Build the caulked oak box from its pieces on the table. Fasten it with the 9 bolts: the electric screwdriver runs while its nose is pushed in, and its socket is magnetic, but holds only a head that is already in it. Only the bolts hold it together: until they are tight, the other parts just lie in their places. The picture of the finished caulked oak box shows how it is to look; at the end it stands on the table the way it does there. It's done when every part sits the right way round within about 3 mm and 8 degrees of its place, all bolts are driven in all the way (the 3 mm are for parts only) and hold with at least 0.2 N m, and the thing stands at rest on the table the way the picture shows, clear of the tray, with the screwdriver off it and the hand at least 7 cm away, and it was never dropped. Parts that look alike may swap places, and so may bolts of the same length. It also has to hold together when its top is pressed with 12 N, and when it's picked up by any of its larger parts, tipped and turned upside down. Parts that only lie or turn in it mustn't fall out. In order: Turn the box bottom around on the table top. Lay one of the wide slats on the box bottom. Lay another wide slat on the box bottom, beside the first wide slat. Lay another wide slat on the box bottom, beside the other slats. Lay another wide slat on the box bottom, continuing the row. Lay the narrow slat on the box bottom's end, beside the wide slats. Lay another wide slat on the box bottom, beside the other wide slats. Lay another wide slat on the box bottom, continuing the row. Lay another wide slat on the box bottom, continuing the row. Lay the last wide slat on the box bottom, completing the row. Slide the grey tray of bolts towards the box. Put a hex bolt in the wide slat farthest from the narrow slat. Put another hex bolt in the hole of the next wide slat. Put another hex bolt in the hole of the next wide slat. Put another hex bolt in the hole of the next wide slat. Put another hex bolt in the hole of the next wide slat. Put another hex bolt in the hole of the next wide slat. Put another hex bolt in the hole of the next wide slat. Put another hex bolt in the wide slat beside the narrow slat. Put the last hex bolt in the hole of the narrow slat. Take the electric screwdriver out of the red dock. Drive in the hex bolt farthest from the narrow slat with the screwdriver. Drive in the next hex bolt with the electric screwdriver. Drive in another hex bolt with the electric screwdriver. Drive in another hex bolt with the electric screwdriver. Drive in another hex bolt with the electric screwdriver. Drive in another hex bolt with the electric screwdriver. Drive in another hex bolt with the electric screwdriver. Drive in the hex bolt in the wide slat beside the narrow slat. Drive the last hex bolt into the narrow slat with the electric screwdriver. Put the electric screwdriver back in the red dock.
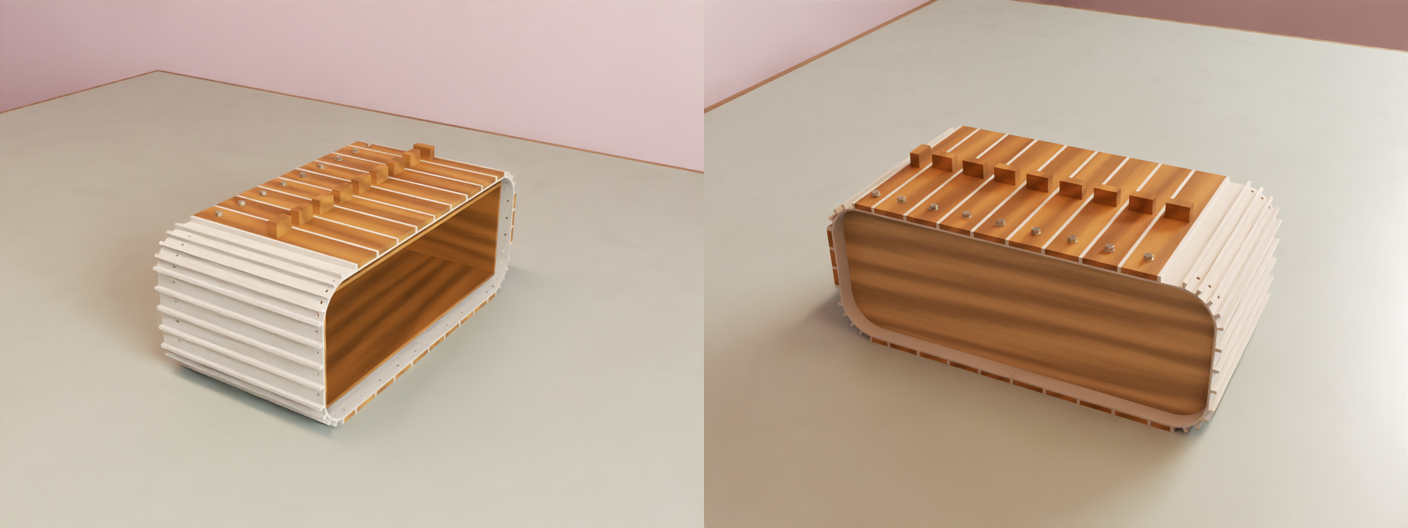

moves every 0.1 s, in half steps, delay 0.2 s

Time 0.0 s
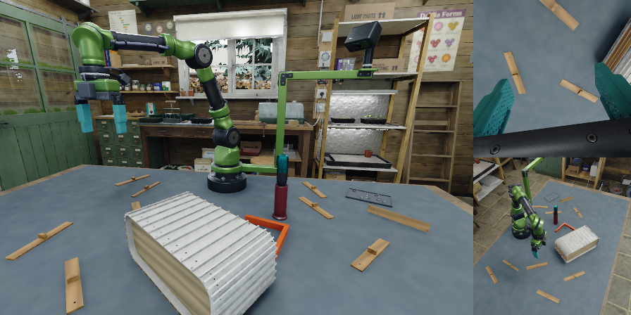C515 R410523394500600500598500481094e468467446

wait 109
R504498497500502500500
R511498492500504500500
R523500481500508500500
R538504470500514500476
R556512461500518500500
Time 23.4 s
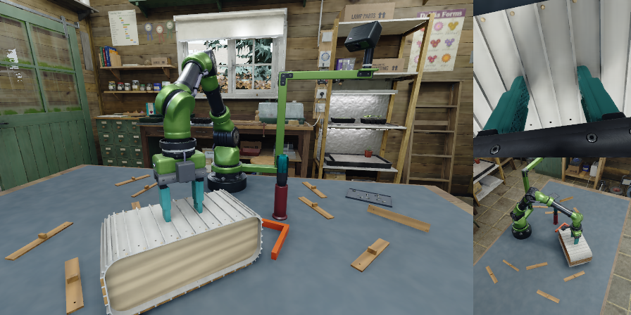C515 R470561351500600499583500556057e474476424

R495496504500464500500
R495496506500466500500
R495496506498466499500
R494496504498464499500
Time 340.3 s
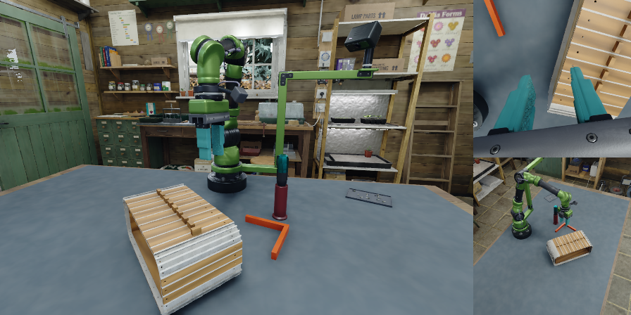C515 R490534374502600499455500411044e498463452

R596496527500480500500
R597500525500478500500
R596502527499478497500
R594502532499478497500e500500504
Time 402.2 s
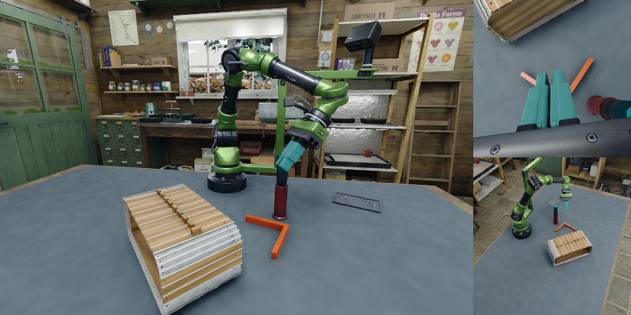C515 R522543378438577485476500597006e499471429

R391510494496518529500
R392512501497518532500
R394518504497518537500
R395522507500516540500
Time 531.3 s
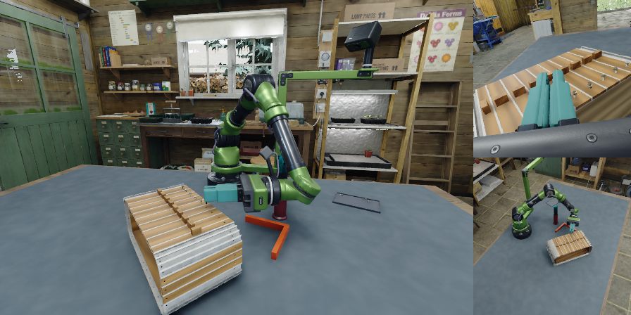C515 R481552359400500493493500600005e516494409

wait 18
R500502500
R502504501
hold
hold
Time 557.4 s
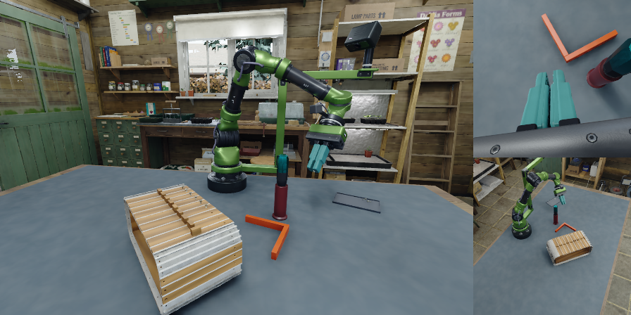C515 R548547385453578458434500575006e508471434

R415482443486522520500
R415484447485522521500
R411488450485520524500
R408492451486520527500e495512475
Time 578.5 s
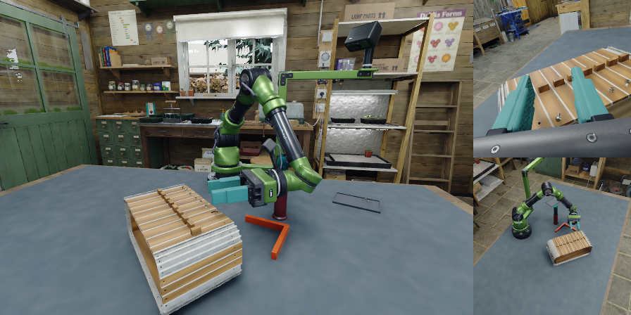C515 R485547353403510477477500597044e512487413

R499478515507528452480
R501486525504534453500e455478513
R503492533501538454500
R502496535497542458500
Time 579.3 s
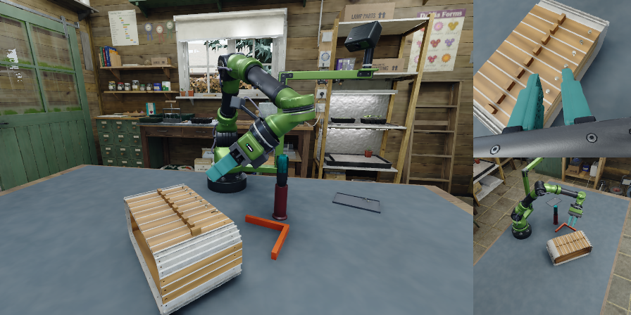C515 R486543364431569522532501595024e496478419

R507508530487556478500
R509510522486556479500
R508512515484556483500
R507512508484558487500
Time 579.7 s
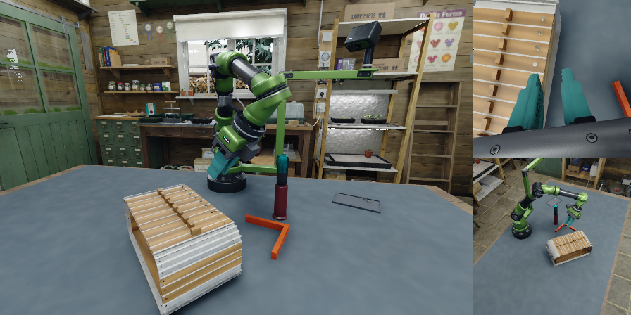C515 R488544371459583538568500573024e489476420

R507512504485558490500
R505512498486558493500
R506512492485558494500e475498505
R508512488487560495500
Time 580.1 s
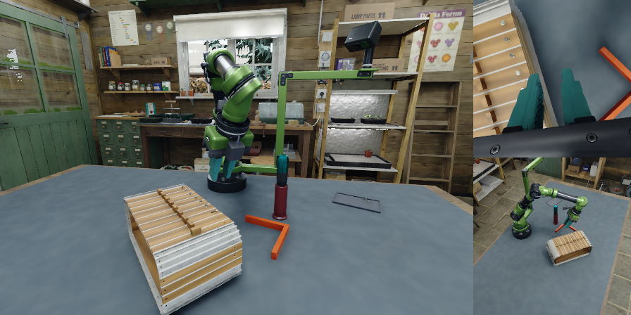C515 R489547372484590541593500536024e484475422

R507512486487560498500
R504514484488560501500
R501512480488560501500
R501510476487560503500
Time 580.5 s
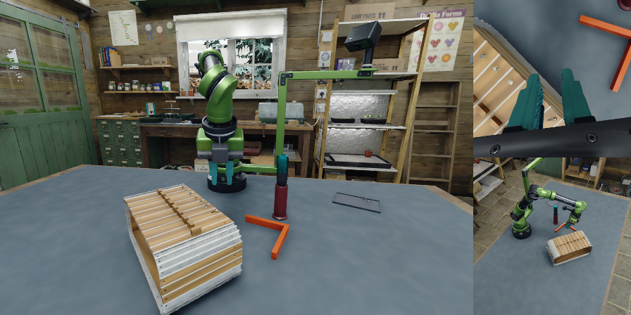C515 R491550369503594535600500490024e480475423

R500508473489560503500
R501508471492560503500
R501508471494562504500
R503508472495560506500
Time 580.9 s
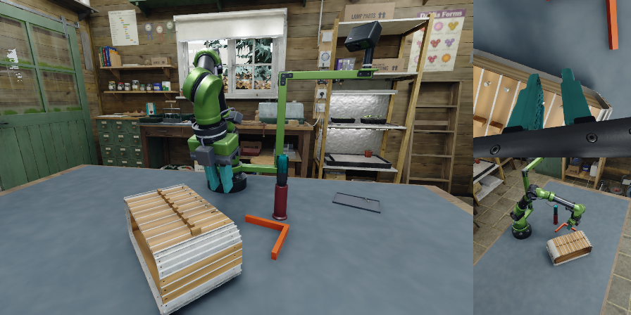C515 R491552363515596523584500447024e480474424

R503508477495560506500
R501508480495562504500
R499506479495558504500
R497506483498550504500
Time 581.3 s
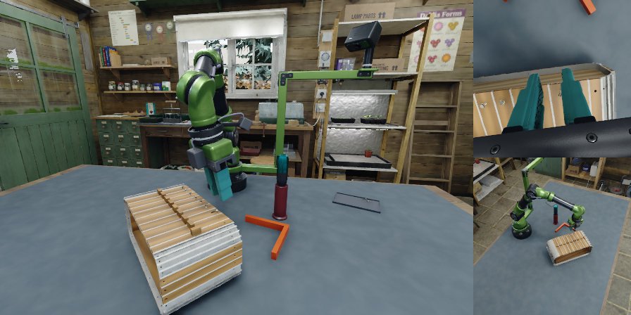C515 R491554357519598511551500414024e481474425

R499504488499540502500
R502504492499528502500
R500502496499516502500
hold
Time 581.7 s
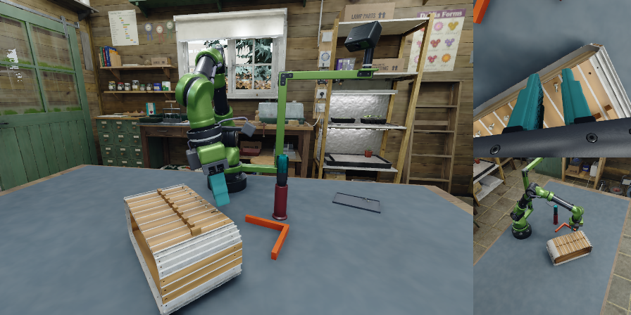C515 R491555354519598504522500402024e483473426

R500500500500502500500
hold
hold
hold
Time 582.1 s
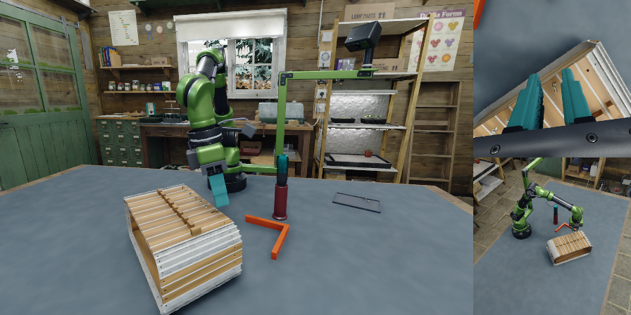C515 R491555354519598503518500402024e483473426

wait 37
R500500500500500500489
R500502500
R501504498
R501506498
R498508499500502500500
R497512501500504500500
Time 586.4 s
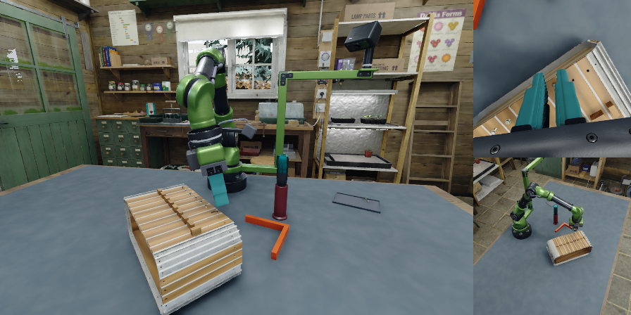C515 R491556354519598503518500402013e483473425

R497512501
R498510499
R500510500
R500510500
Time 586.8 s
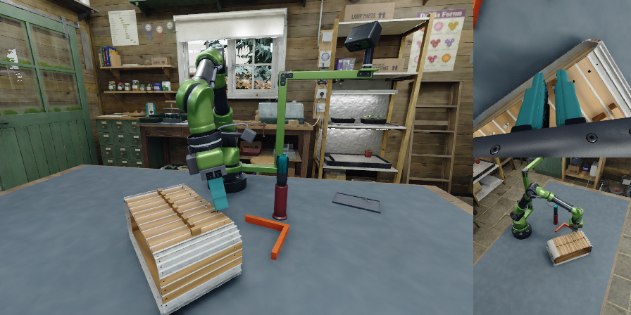C515 R491558354519598503517500401013e483474425

R500510500
R500508500
R501504498
hold
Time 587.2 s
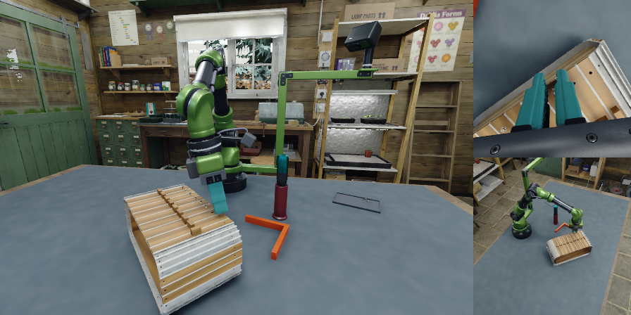C515 R491560354519598503517500401013e482474424

hold
R500502500500500500487
hold
hold
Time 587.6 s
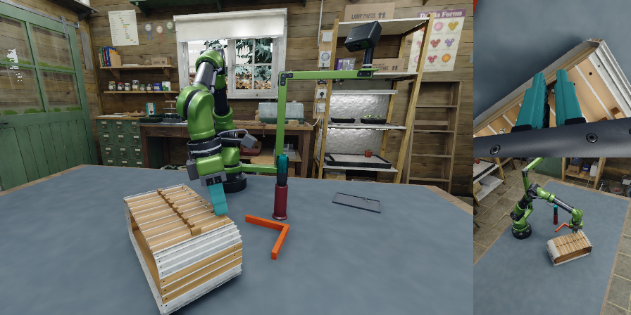C515 R491560354519598503517500401013e482474424

hold
hold
hold
hold
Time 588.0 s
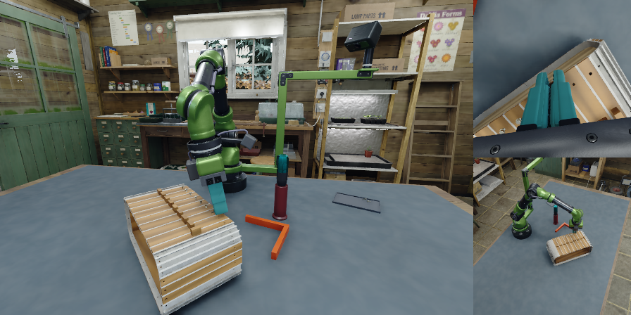C515 R491560354519598503517500401006e482474424

hold
hold
hold
hold
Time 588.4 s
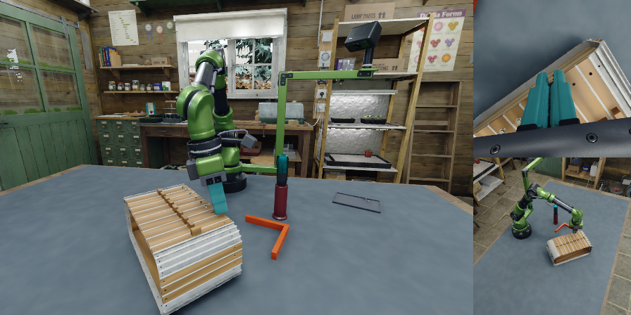C515 R491560354519598503517500401006e482474424

hold
hold
hold
hold
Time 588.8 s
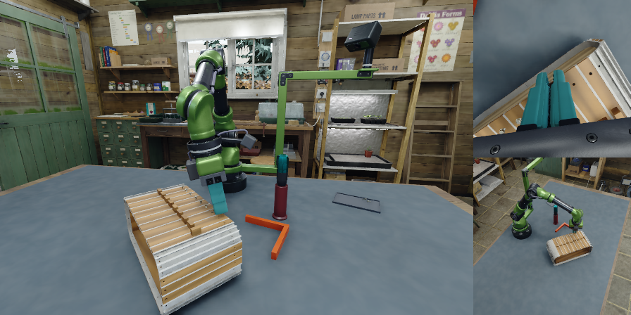C515 R491560354519598503517500401006e482474424

hold
hold
hold
hold
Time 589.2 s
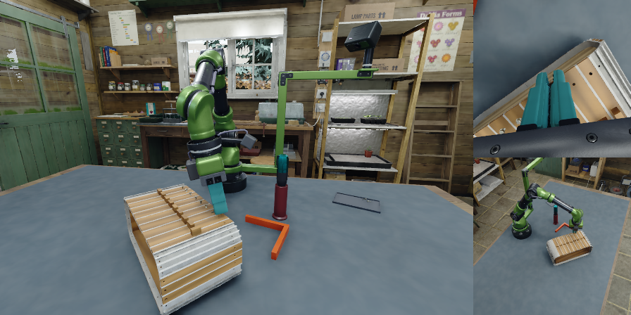C515 R491560354519598503517500401006e482474424

hold
hold
hold
hold
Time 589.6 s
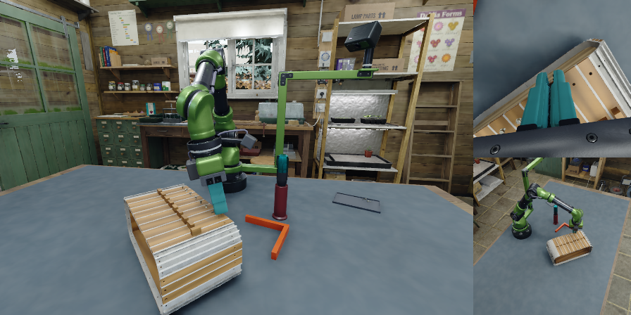C515 R491560354519598503517500401006e482474424

hold
hold
hold
hold
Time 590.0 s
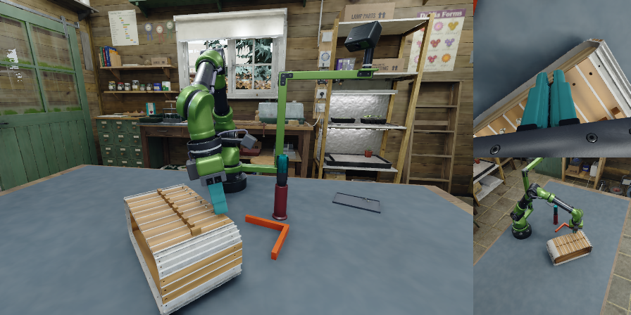C515 R491560354519598503517500401006e482474424

hold
hold
hold
R500500500
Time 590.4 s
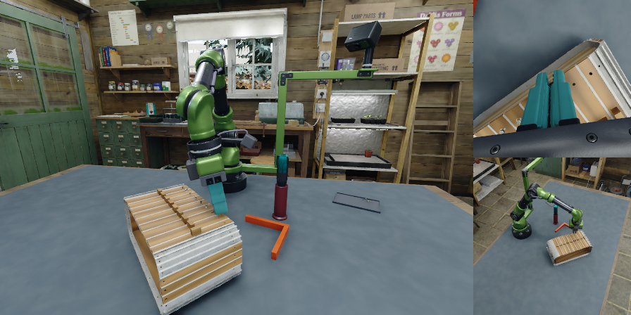C515 R491560354519598503517500401006e482474424

R500494500
R502484501
R501472503500496500500
R500462504500488500500
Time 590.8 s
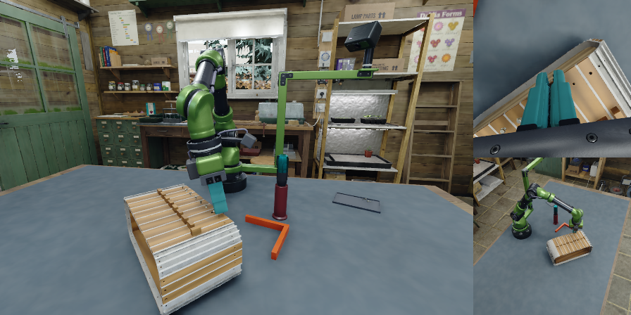C515 R491559354519598503517500401006e483474425

R502458510500476500500
R503460515501464498500
R502468519501452498500
R499476524501444498500
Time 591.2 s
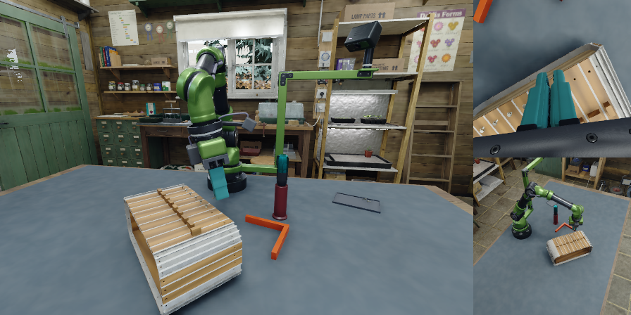C515 R491550356519598506534500406006e483472427

R498484526504440497500
R497488528504440497500
R498492526504440497500
R499496524506440496500
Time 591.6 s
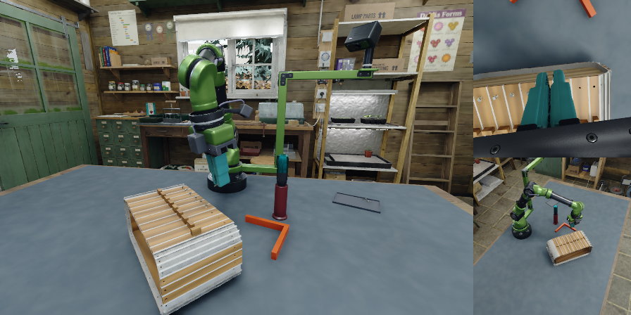C515 R491546362516598516571500430006e482471428

R500500522506440496500
R500504522506440496500
R500508522510440498500
R499510520512440499500e496508487
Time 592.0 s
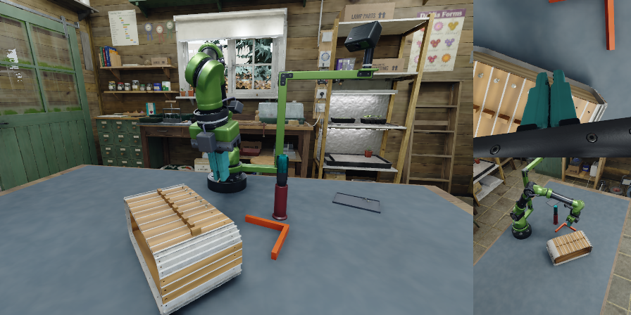C515 R491546367508596525595500469006e482472428

R499510515512440499500
R497512510513442500500
R497514505514442503500
R498512499516442504500
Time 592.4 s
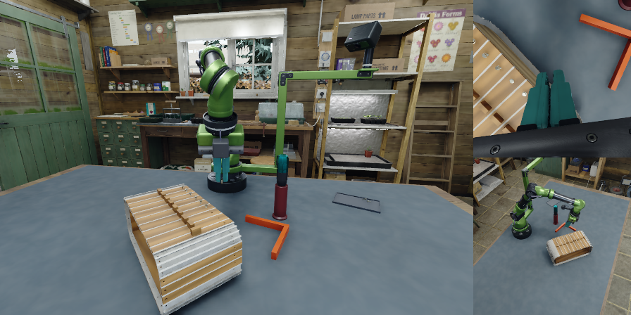C515 R490548371495593535599500515006e482474424

R498510495517442506500
R497508489517444511500
R496506482518444514500
R496504478519446516500
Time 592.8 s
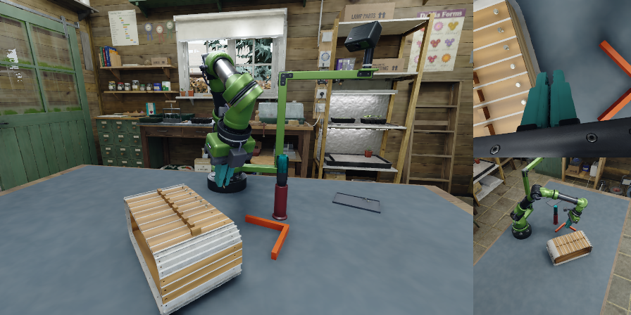C515 R490551370473588540583500556006e486478419

R497502476520448522500
R498498474519448525500
R497496471517450529500
R497494471517452533500
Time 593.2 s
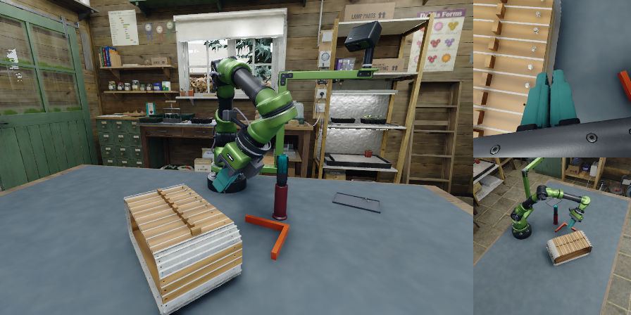C515 R489551364444575535553500585006e495483413

R497492471514456539500
R496492473512460542500
R494496477510462546500
R494500481507466548500
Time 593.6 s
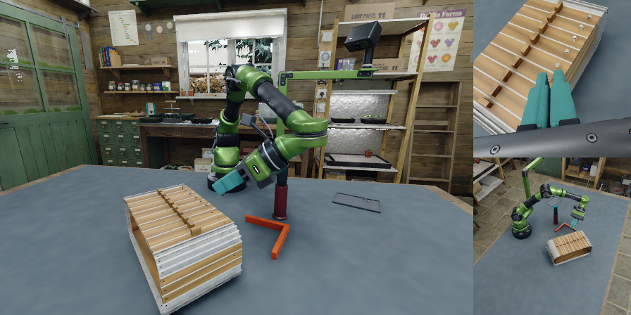C515 R488549358416551519522500598006e506487411

R491506486504472549500
R489512490502478548500e536534487
R491516491500484540500
R491516491499490529500
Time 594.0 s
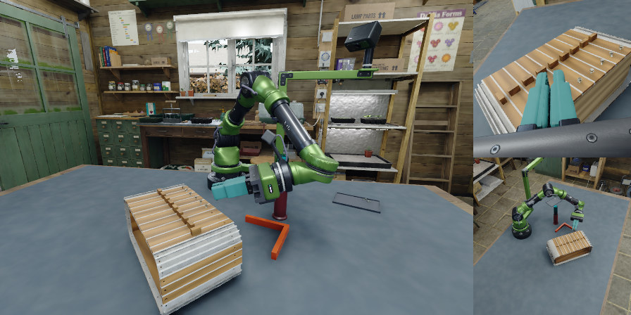C515 R486550354401516499499500600006e515493409

R494514495498494517500
R496510498500498509500
hold
hold
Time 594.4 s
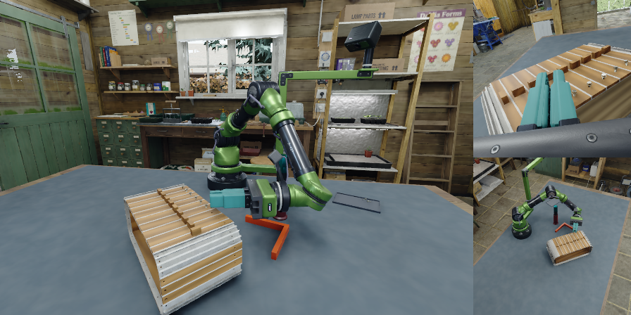C515 R485553353400500494494500600006e519499407

hold
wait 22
R503502499
hold
R502502501
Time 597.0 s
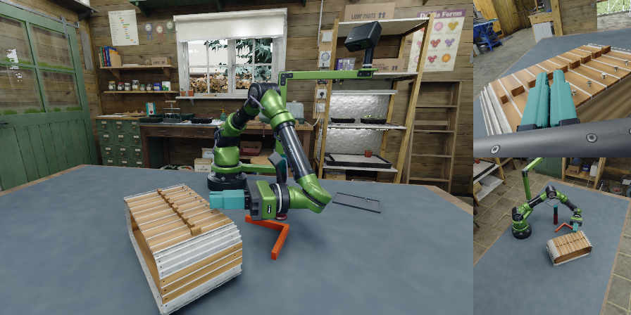C515 R485554353400500494494500600006e519499407

hold
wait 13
R501504498499500497500
R503506499497500496500
R500506500
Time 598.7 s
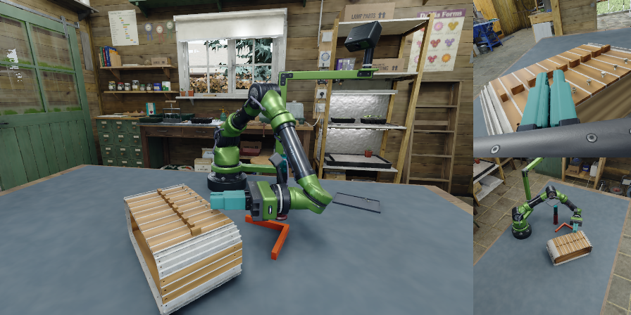C515 R485554353400501494494500600006e519499407

R500506500
R500506500
R500504500
R499502497
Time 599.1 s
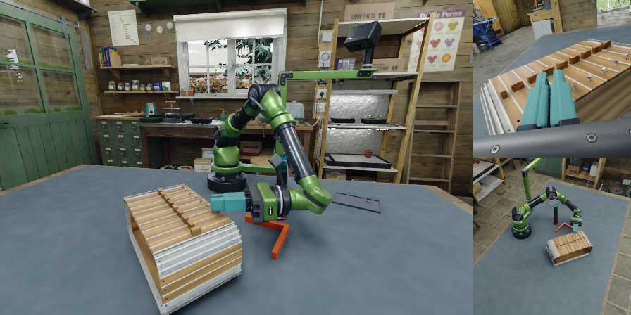C515 R485555353400502494494501600006e519500406

hold
R501502498
R503502499
R504502502
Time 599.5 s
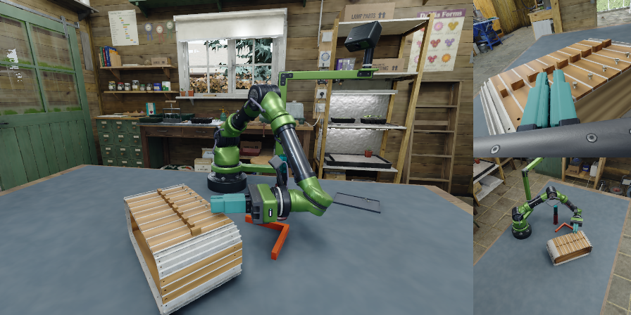C515 R485556353400502494494501600006e519500406

R503502504
R500502504
R498504504
R496504503
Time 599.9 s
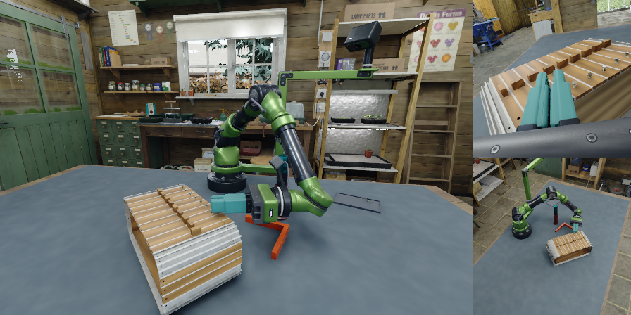C515 R486556353400501494494501600006e520500406

hold
hold
R497504501
R498504499
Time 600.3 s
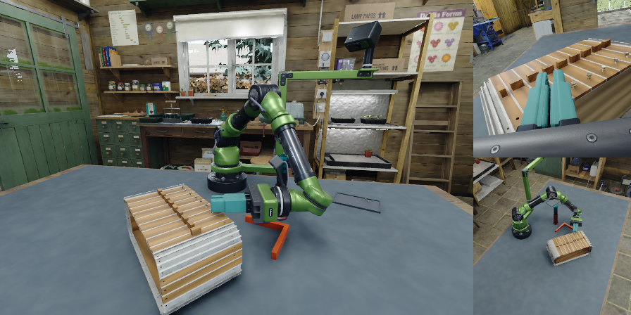C515 R486556353400501494494501600006e519500406

R499504497
R500506500
R501506503
hold
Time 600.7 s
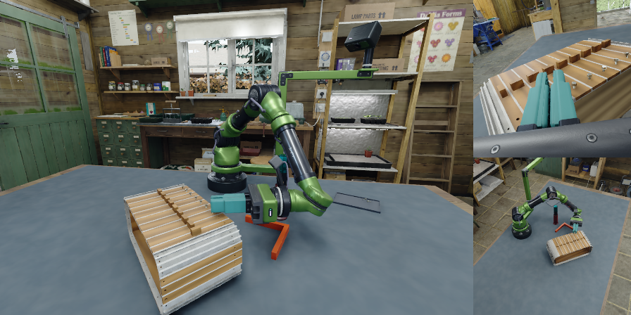C515 R485556353400501494495501600006e520500406

hold
hold
hold
hold
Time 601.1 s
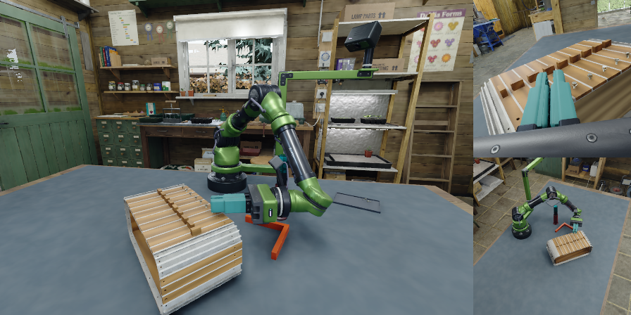C515 R485556353400501494494501600006e520500406

hold
R501504503
R501500503
R502498501506500501500
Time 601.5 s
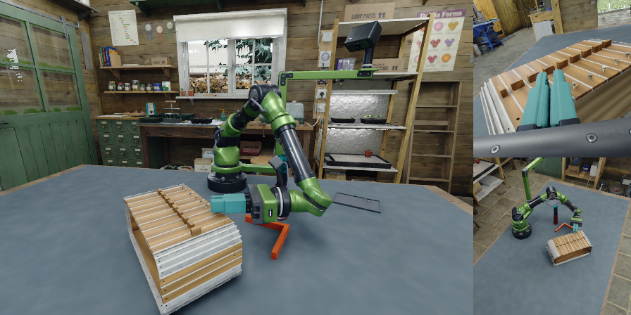C515 R485556353400501494494501600006e520500406

R500498500512500504500
R500500500511498505500
R501500498505498503500
hold
